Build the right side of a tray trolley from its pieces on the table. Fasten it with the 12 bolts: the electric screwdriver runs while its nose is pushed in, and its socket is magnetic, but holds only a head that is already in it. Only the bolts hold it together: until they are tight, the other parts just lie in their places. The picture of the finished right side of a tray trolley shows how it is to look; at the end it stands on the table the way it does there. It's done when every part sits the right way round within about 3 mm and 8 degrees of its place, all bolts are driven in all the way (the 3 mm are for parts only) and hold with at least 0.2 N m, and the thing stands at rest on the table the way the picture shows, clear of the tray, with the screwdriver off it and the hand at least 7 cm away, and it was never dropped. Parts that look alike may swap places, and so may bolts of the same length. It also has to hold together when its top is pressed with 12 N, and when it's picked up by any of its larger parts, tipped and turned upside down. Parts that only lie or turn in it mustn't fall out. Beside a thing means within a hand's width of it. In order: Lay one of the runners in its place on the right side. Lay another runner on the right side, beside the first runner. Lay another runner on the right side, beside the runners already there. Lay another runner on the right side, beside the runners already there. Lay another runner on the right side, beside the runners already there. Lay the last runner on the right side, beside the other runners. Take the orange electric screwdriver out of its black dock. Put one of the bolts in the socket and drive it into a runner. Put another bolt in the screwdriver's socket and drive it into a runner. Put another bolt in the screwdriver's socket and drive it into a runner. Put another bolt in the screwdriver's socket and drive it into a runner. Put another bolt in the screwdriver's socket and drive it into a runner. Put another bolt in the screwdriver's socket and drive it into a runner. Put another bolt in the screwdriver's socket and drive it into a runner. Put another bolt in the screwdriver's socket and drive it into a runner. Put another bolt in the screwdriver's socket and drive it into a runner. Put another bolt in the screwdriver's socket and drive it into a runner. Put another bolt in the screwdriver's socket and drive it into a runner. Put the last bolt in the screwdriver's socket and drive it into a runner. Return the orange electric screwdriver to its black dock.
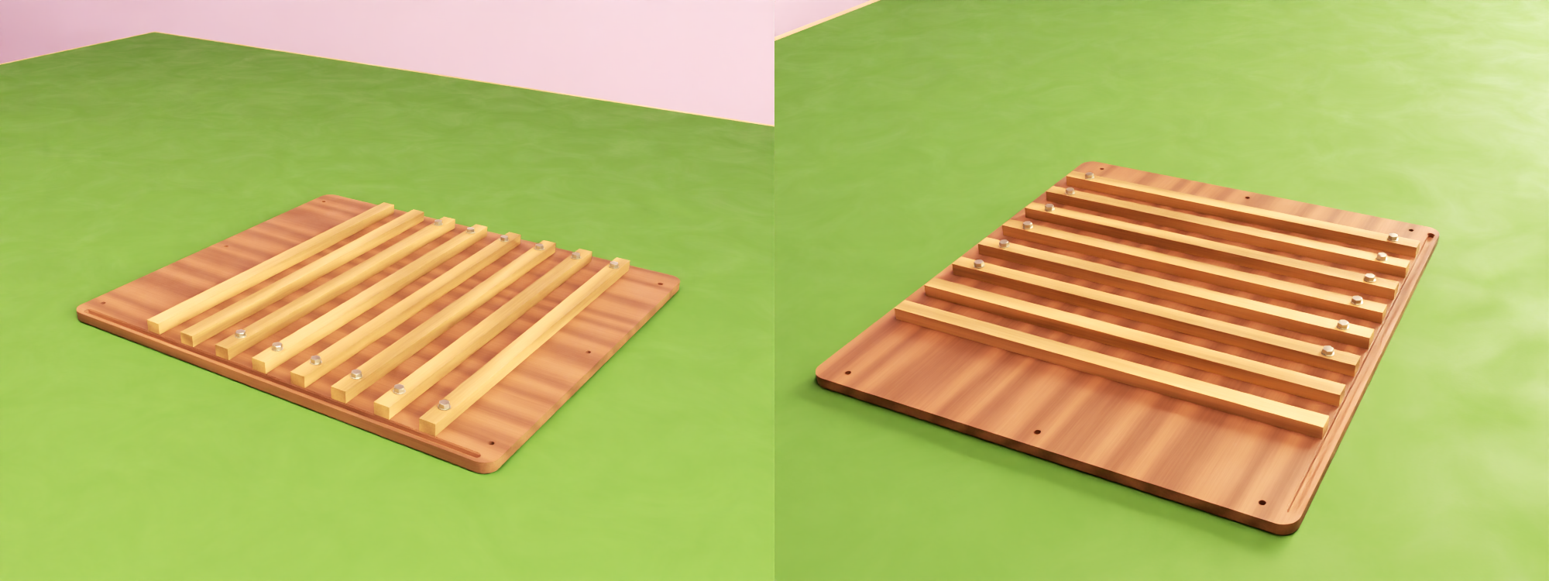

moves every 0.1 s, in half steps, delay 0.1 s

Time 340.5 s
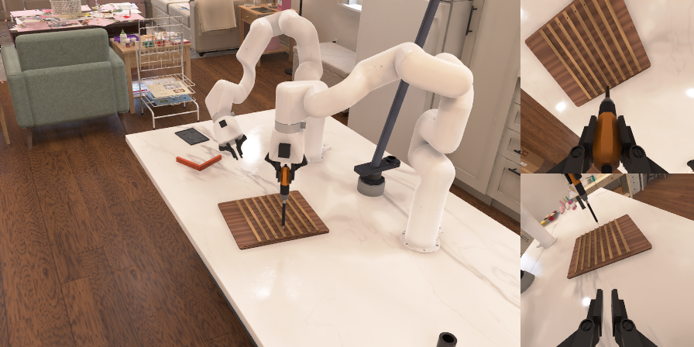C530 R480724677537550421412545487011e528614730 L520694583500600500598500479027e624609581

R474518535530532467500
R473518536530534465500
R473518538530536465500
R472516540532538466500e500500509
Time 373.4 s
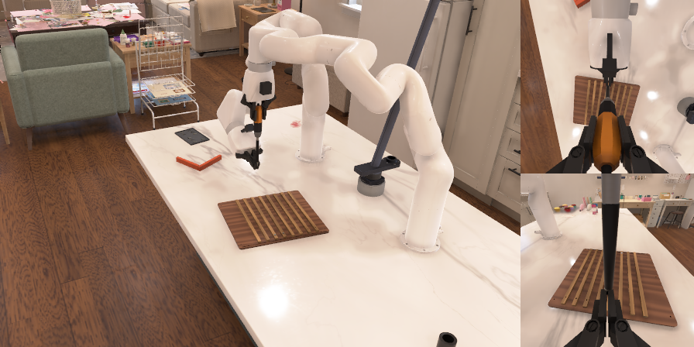C530 R498718648542537417411500454002e533612722 L499670644499600500585501553027e590622590

L500500500500420500500
L498500499500412500500
L500500500500430500500
L500502500500460500500
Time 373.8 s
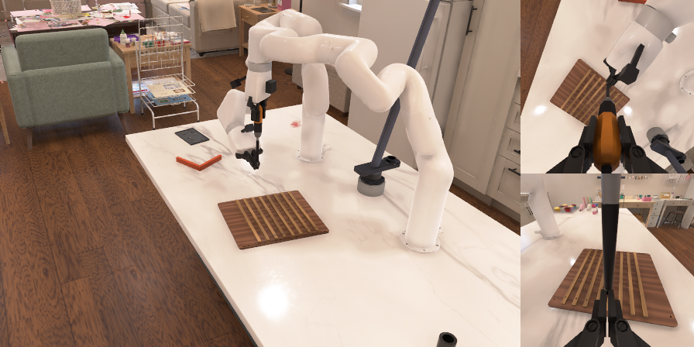C530 R498718648542537417411500454002e533612722 L499670644499600499546501589027e590622591

L501502503500514500500
L502502501500564500500
L502502501500596500500
L501502498500608500500
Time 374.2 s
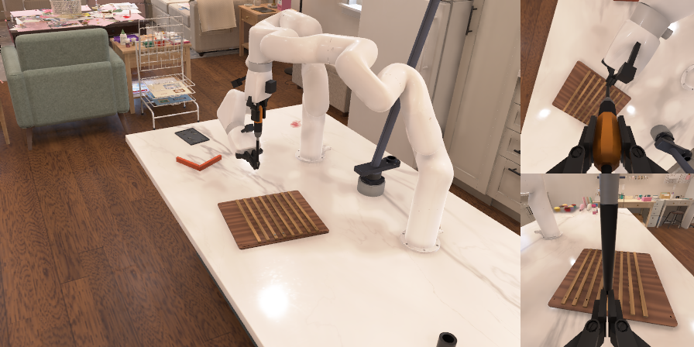C530 R498718648542537417411500454002e533612722 L499670645499600499565501576027e590622591

L498502499500614500500
L498502499500614500500
L500502500500604500500
L500502500500588500500
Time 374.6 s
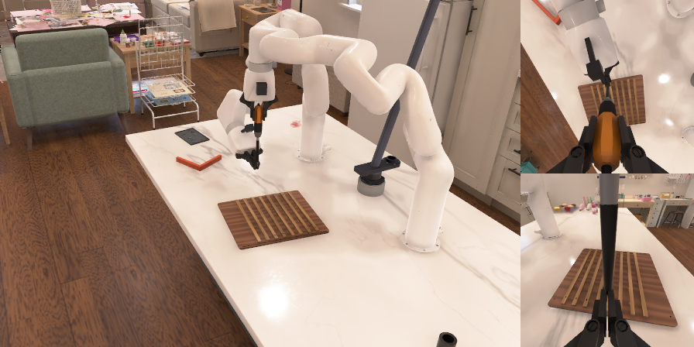C530 R498718648542537417411500454002e533612722 L499670645499600501600501494027e590622589

L499502497500538500500
L501502498498490499500
L501502498498446499500
L500502500500418500500
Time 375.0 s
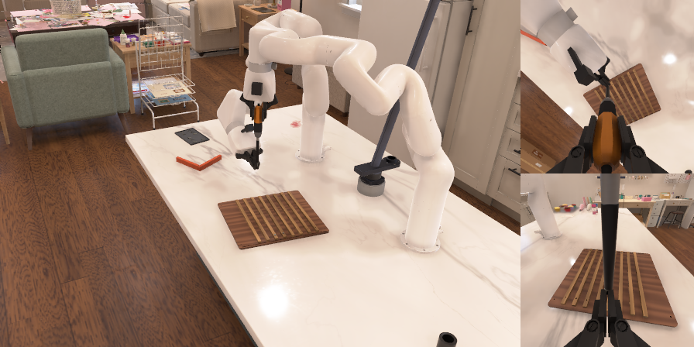C530 R498719648542537417411500454002e533612722 L499671644499600500600501494027e589622589

L500502500500414500500
L499502502500422500500
L501502503500452500500
hold
